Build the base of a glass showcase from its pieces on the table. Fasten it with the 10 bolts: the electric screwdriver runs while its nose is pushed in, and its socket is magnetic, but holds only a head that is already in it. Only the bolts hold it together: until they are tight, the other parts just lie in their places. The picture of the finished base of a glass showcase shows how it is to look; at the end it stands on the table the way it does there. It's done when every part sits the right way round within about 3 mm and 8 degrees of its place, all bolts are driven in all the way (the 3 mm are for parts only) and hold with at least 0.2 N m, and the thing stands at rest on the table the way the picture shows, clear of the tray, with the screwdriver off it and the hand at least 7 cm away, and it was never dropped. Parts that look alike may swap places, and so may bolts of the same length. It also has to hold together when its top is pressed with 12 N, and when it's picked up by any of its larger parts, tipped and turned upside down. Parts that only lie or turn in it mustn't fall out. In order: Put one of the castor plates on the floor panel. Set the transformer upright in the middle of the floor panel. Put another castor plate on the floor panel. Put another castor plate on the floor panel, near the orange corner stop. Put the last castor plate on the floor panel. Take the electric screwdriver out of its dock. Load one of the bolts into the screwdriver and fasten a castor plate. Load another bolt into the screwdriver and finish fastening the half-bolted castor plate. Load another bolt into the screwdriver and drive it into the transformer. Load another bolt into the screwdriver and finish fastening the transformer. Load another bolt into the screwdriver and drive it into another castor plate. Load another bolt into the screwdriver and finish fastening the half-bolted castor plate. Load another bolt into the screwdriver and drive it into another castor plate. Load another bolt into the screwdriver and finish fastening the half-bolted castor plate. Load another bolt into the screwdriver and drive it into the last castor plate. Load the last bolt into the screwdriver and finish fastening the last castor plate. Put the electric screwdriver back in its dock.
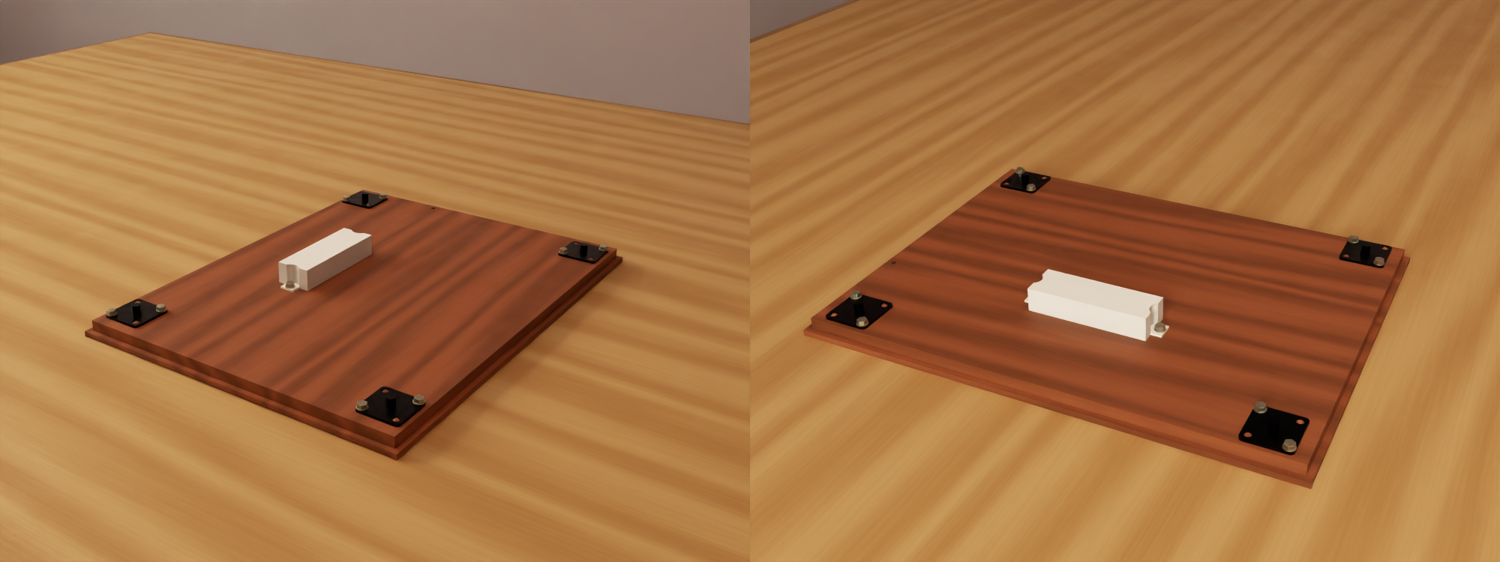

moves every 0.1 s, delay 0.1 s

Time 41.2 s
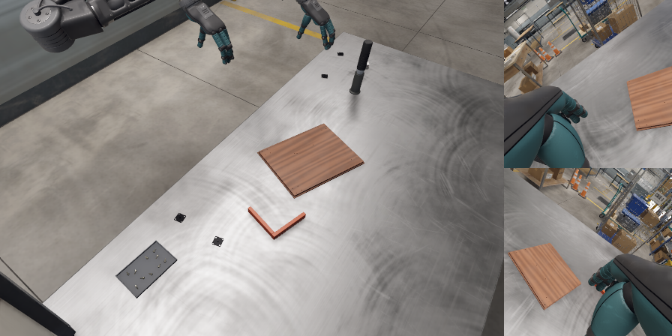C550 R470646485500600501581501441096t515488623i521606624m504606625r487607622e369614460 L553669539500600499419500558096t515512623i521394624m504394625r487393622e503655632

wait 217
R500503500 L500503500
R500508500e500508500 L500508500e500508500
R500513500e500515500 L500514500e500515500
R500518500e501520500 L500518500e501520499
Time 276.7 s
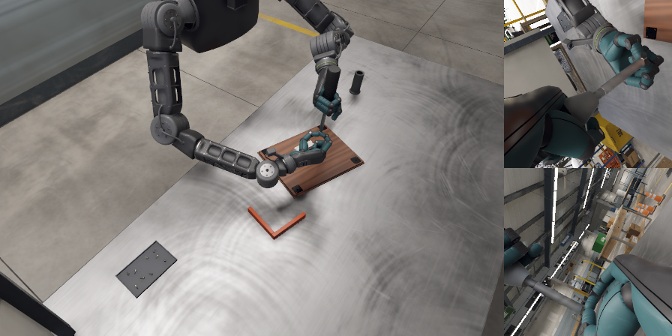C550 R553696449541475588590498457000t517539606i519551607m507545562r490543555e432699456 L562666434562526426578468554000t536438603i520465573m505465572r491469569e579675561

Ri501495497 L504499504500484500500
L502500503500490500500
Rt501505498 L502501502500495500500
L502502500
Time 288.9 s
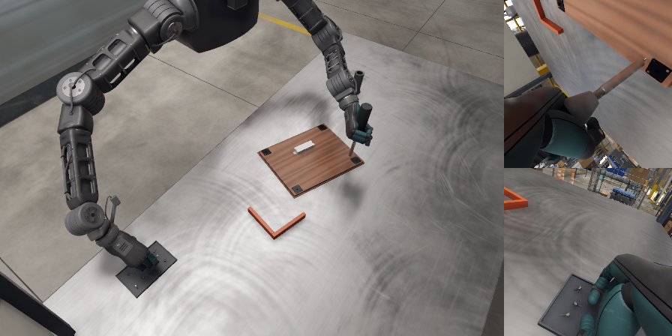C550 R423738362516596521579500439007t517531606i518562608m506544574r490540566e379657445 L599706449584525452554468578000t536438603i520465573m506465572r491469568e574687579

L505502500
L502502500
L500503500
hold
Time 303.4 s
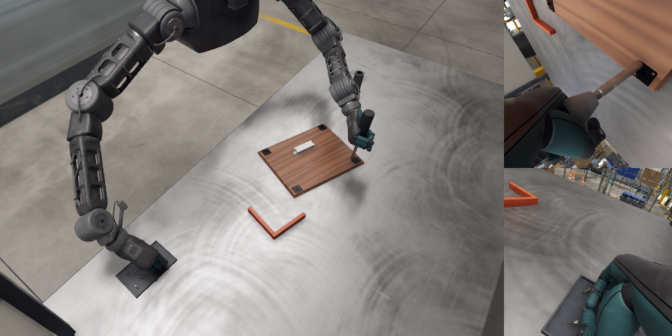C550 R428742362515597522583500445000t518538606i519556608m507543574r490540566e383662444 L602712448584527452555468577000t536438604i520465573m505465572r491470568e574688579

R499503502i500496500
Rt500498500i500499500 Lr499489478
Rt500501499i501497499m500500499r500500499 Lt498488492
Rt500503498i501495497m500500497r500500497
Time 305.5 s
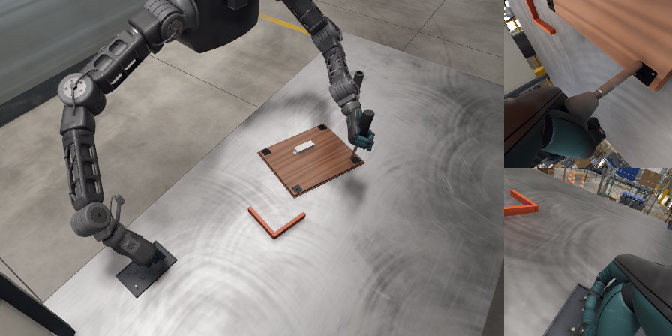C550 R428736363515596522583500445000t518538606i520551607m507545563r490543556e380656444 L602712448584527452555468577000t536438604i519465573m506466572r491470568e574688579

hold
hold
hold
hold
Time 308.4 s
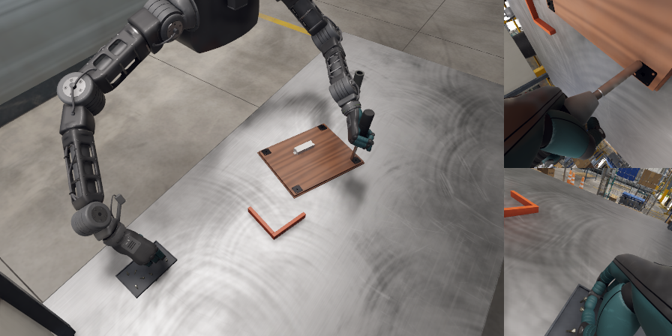C550 R428736363515596522583500445000t518539606i520551608m507545563r490543556e379656444 L602712448584527452555468577000t536438603i520465573m505466572r491470568e574688579

R519486510506499496500 L499502501
R528485516509499494500 L499501500501500498500
R535485522511499492500 L498500498503500498500
R539486525513498492500 L497501495506500498500m501491479
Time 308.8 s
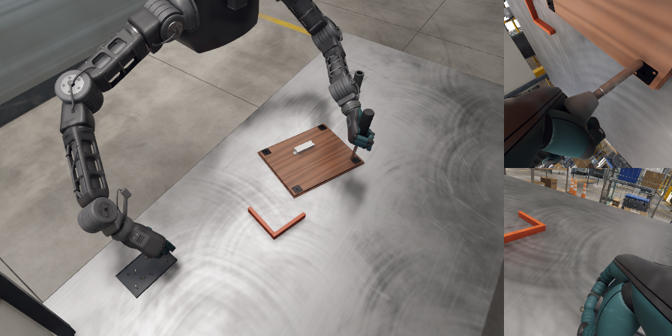C550 R438729369521592532584500445000t518539606i520551608m507545563r490543556e379654443 L601711448584527452554467577000t536438603i520465573m505466572r491470568e574688579

R541487527514498491500e504505498 L497502493509500497500i501493479
R542486528514499491500 L497502490511500497500
R542486528514499491500 L496503488513500496500
R543487528514498491500 L496504487515500496500
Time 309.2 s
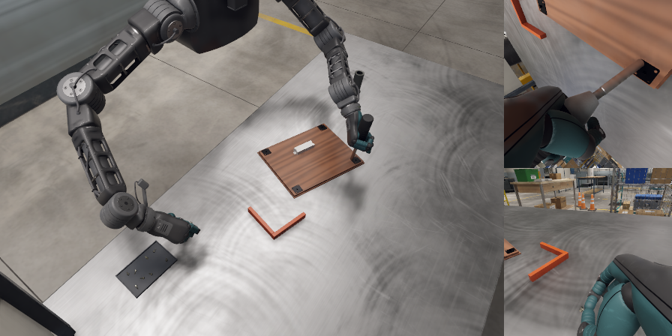C550 R456723381531581550585500447000t518539606i520551608m507545563r490543556e380655443 L600712445585529456553455572000t536438603i520465573m506465572r491470568e575685573

R545488527514498491500 L497504486515500496500
R545490526514499491500e513518499 L497502487514500497500
R544491527514499491500 L497497490512500498500
R544489527514498491500 L496489491508500498500r499489478
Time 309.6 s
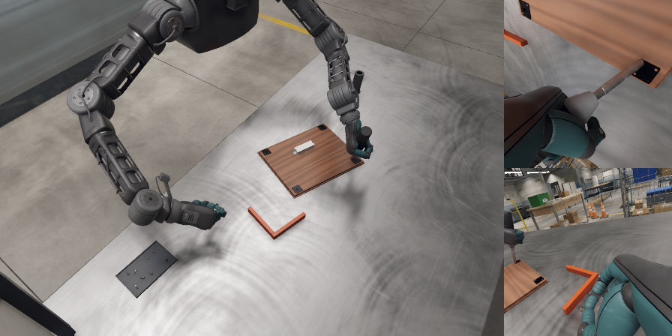C550 R475718393539565566586500449000t518539606i520551608m507545563r490543556e384662442 L599714440587533463549438561000t536438603i520465573m506466572r491470568e574680560

R544489527514498491500 L495483493505500499500
R543488526514499491500 L492478497501500501500
R543490526514499491500e519519501 L488473499497499502500
R543490526514499492500 L485470502494498502500
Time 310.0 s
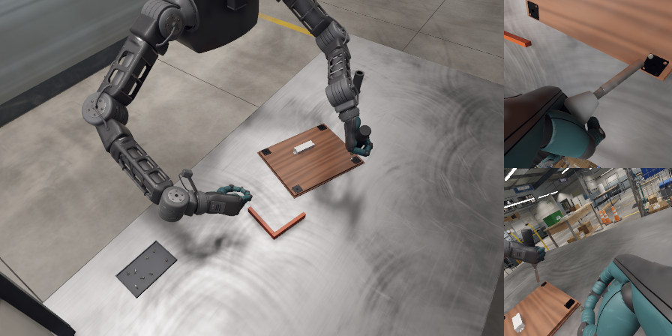C550 R493712405544545578587499452000t518539606i520551608m507545563r490543556e391672443 L596706438588533465548434558000t536438603i520465573m506466572r491470568e574676555

R544491528514498492500 L481467501492498502500
R544490529515498492500 L478465501491498503500
R545490529515499492500 L476464501491498503500
R545492528514499492500 L477464501491498502500
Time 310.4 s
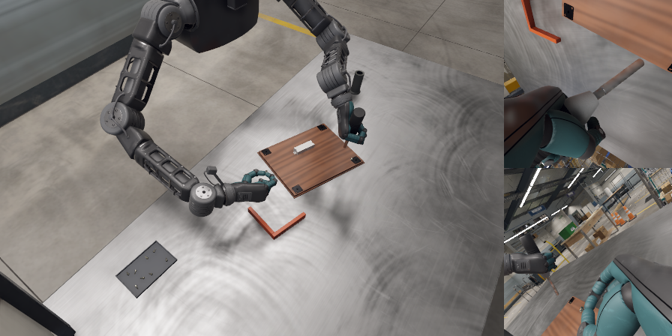C550 R512707418545522587589499454000t518539606i520551608m507545563r490543556e401680444 L588692438588531464548443567000t536438603i520465573m506466572r491470568e575676556

R546494529514499492500e531522508 L477465500491498502500
R547495530515499492500 L477465500490498502500
R546494530515499492500 L476465501490498502500m500491479
R545493529514499493500 L477467502491498502500
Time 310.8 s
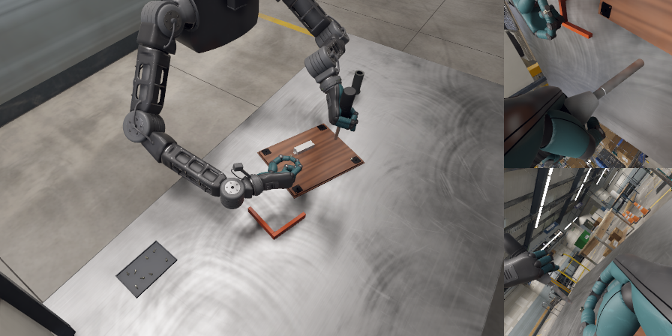C550 R532703430545497589589498455000t518539606i520551608m507545563r490543556e414690448 L578677438588528461547454575000t536438603i520465573m506466572r491470568e574677555

R542492528513499494500 L479470501492498502500
R536490528510499495500e526511511 L482474500493498502500
R529491527507499496500 L485478500494499501500
R519492523504500498500 L489484501496499501500
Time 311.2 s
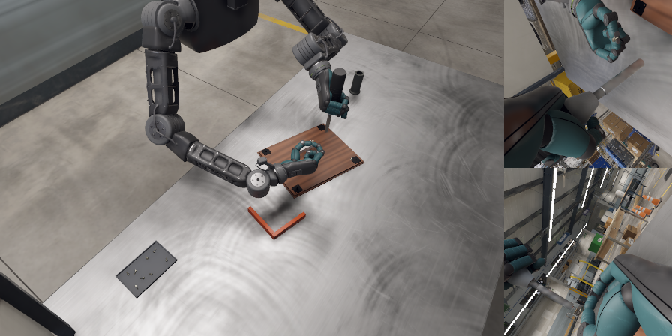C550 R548699443542479588590498457000t518539606i520551608m507545563r490543556e428697454 L570665439589525461546464581000t536438603i520465573m505466572r491470568e572677552

R512494518 L492490500497500501500
R507496512 L496495500
R504497506500500500500
R502498502
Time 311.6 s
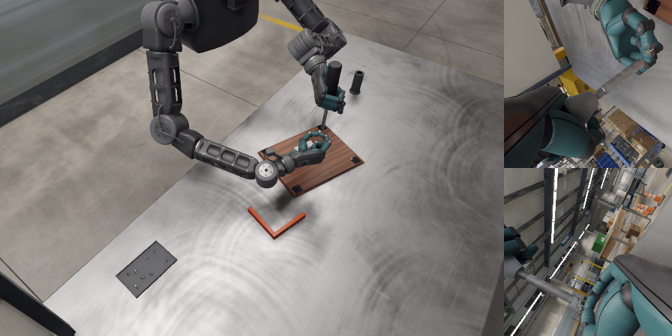C550 R553696449541476588590498457000t518539606i520551608m507545563r490543556e431699457 L566662439589524460546468583000t536438603i520465573m505466572r491470568e571677550

hold
hold
hold
hold
R500500500
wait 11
Lt497489494
Lr500489478
hold
L500500500i502493479
L499503502500499501500
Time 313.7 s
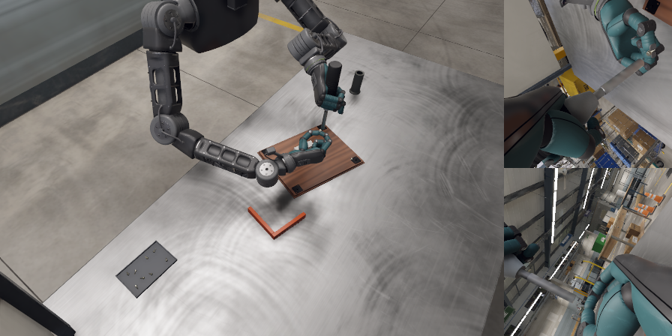C550 R553696450541476588590498457000t518539606i520551608m507545563r490543556e431699457 L567662439589523460546468583000t536438604i519465573m505466572r491470568e571677550

L498505503
L497505504501498500500
R500499500 L498503503
hold
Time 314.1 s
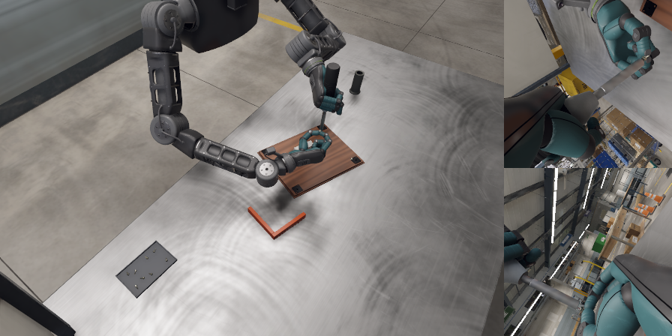C550 R553696450541476588590498457000t518539606i520551608m507545563r490543556e431699457 L566664441590523462544467584000t536438604i520465573m505466572r491470568e570678551

hold
L500499500
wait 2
Lr499489478
Lt498488493
Lm501491478
hold
L500501500t498488492
L500502500
L499504501
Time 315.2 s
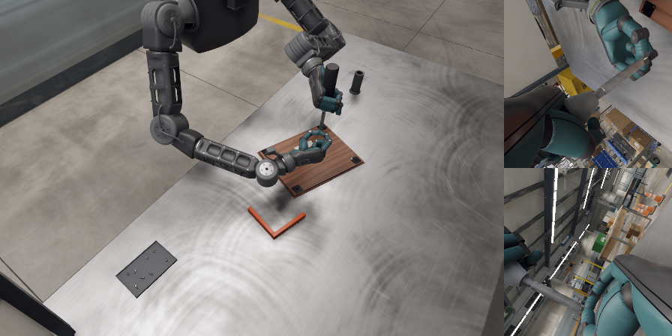C550 R553696450541476588590498457000t518539606i520551608m507545563r490543556e431699457 L566664441590523462544467584000t537438604i520465573m506466572r491470568e570678551

L500503501500500501500i501493479
L500501500
hold
hold
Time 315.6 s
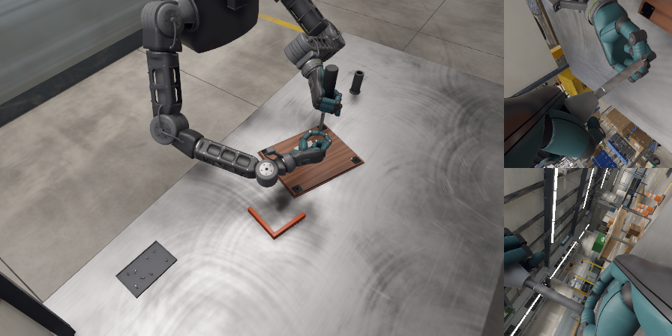C550 R553696450541476588590498457000t518539606i520551608m507545563r490543556e431699457 L566665441589523462544468584000t537438603i520465573m506466572r491470568e570679552

Lm500491479
hold
Rt501504497i500497498
R501500499t501504498
Rt501503498i500498499r500500501
R501501498m500500501
R501502499
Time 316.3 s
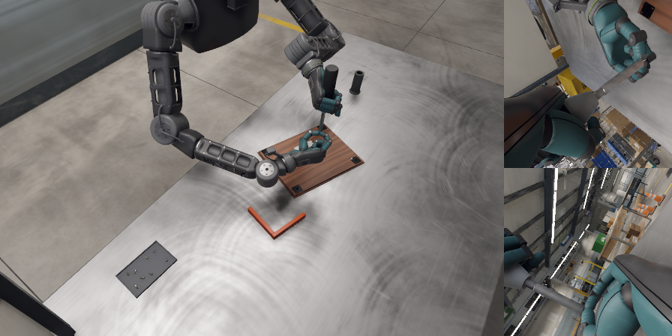C550 R553696450541475588590498457000t518538606i519551608m507545563r490543556e431699457 L566665441589523462544468584000t537437603i520465573m505466572r491470568e570679552

R500504500m500500502r500499501 Lt497489493
R500505500
R500506500r500499501
R501506499r500500501
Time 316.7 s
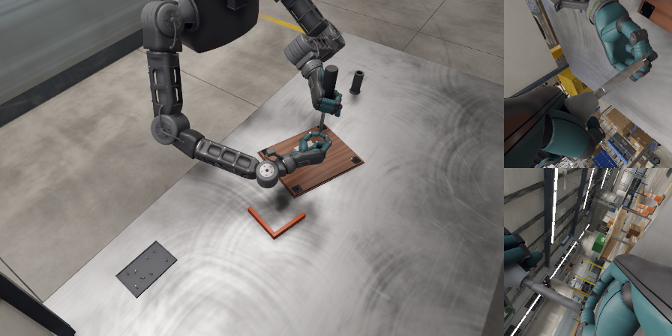C550 R553697450541476588590498457000t519538606i519551608m507545565r490542557e432700457 L566666441590523462544468584000t536437603i520465573m505466572r491470568e570679552

R501506498m500500501 L500499500
R500504499t499502500i501497499
hold
R500501500
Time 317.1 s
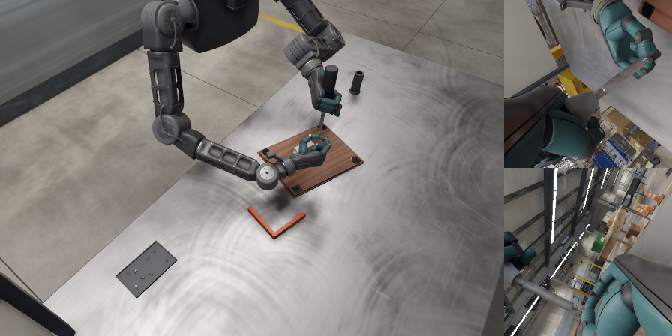C550 R553700449541475588590498457000t519539605i519551608m507545565r490542558e433700458 L565666441590523462544468584000t536437603i520465573m505466572r491470568e570679552

Rt500503499
Ri500498498 Lm501491479
Rr500500501
hold
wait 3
